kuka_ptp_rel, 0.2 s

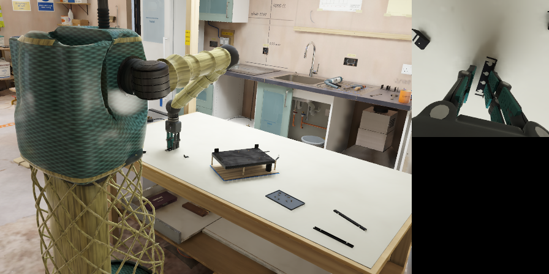R joints 97 3 48 96 94 48 89, 636 138 29, 0 0 -100, 1 100 0, 29. Torso joints 751. Base. Camera -908 -1123 800, 78 52 -34, 57 -82 4

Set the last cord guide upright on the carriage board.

PTP_REL {A1 -0.16, A2 -0.14, A3 -0.03, A4 -0.19, A5 -0.04, A6 -0.03, A7 0.02}
